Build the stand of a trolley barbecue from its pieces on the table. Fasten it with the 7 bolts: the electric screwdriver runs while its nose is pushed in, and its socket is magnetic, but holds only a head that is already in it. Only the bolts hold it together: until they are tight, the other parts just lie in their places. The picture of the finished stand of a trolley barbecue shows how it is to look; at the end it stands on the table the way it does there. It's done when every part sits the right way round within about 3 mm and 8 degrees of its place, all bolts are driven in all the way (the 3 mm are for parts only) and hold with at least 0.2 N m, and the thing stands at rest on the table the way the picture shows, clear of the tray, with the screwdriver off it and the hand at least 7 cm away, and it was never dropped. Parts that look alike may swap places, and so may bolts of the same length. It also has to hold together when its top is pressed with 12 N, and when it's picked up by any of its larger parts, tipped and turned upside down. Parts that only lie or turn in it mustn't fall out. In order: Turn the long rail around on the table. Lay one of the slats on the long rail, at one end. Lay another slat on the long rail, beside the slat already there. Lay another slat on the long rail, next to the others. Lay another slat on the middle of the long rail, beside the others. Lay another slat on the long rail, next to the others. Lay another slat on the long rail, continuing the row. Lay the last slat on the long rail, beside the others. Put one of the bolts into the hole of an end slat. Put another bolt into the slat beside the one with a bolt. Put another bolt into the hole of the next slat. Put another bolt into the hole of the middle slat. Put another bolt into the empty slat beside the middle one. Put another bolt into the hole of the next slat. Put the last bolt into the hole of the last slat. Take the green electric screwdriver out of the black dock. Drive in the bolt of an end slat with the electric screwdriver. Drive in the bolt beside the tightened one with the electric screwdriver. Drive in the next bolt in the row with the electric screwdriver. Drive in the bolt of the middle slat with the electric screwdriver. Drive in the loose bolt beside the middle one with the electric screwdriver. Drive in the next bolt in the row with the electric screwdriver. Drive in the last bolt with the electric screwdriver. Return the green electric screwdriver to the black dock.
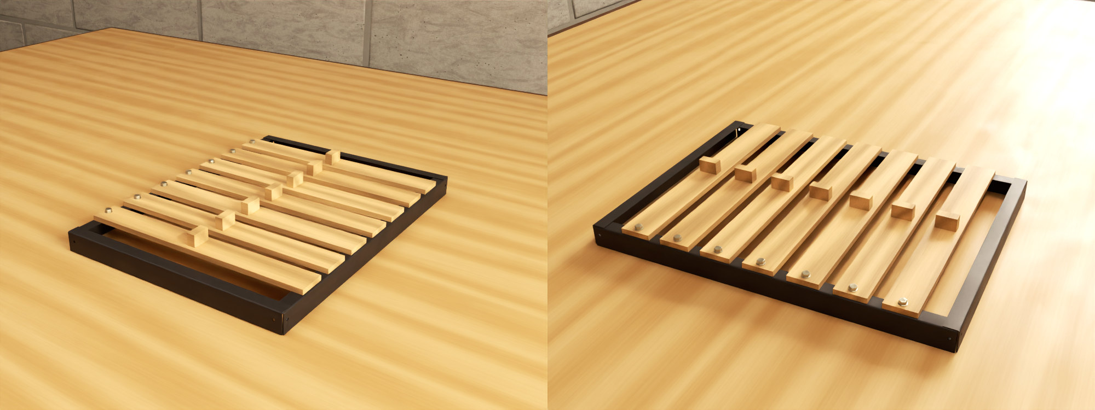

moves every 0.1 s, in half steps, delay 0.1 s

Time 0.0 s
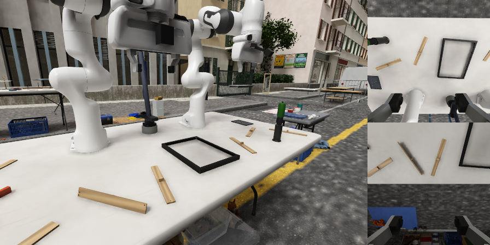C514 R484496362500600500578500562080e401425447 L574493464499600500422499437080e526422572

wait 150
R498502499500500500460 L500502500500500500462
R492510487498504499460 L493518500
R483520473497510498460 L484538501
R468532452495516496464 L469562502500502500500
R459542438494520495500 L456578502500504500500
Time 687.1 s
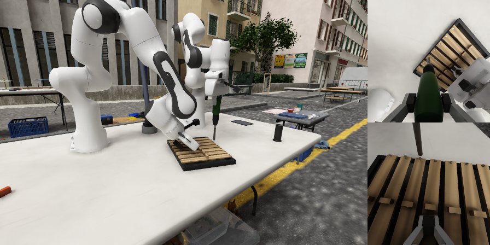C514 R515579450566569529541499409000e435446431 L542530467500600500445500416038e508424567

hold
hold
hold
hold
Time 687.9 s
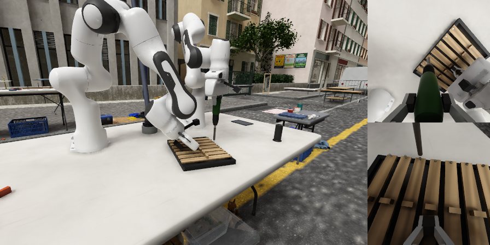C514 R515579450566569529541499409000e435446431 L542530467500600500445500416038e508424567

hold
hold
hold
hold
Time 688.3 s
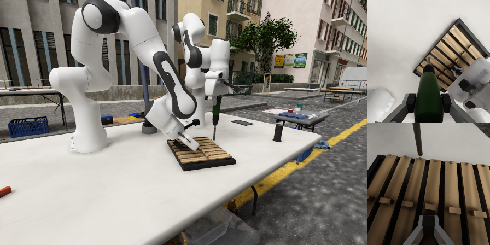C514 R515579450566569529541499409000e435446431 L542530467500600500445500416038e508424567

hold
hold
hold
hold
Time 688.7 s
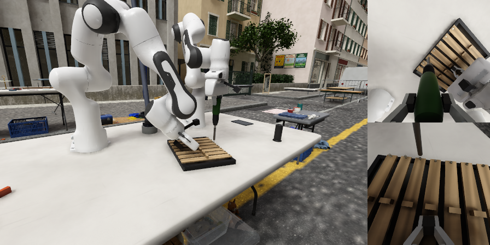C514 R515579450566569529541499409000e435446431 L542530467500600500445500416038e508424567

hold
hold
hold
hold
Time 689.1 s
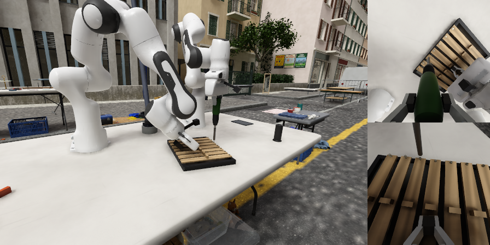C514 R515579450566569529541499409000e435446431 L542530467500600500445500416038e508424567

hold
hold
hold
hold
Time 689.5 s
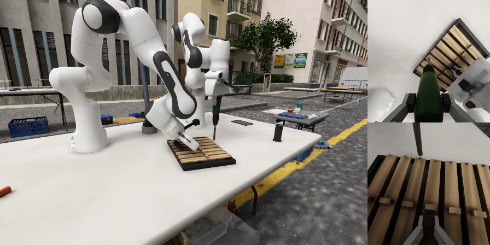C514 R515579450566569529541499409000e435446431 L542530467500600500445500416038e508424567

L499504502
L498512503
L498514503
L500508500
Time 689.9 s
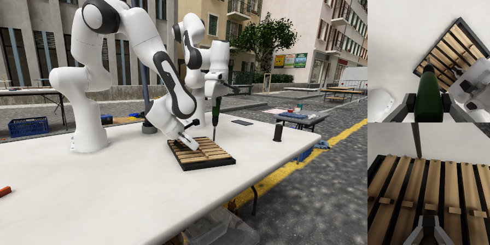C514 R515579450566569529541499409000e435446431 L542533468500600500445500416038e508424566

L501504498
L500504500
L502506501
L504508501
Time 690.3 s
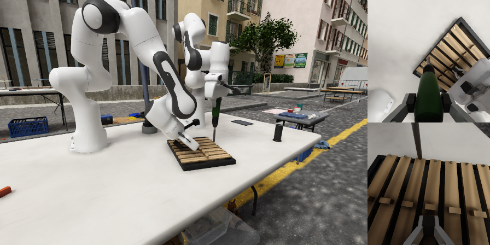C514 R515579450566569529541499409000e435446431 L542533468500600500445500416038e509424566

L504508501
L502508501
L499508502
L500510500
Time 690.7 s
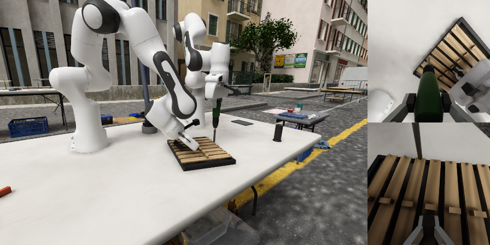C514 R515579450566569529541499409000e435446431 L543534468500600500445500416038e510424565

L500510500
hold
hold
hold
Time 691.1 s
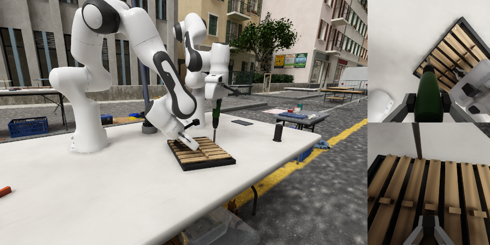C514 R515579450566569529541499409000e435446431 L543534467500600500445501416038e510424565

hold
hold
hold
hold
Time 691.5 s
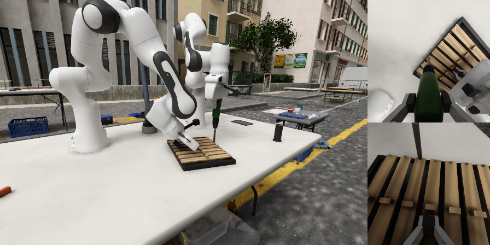C514 R515579450566569529541499409000e435446431 L543534467500600500445501416038e510424565

hold
L499508502
L499510502
hold
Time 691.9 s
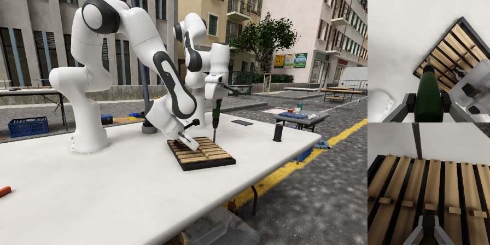C514 R515579450566569529541499409000e435446431 L543535468501600500445501416038e510424565

L500510500
hold
hold
hold
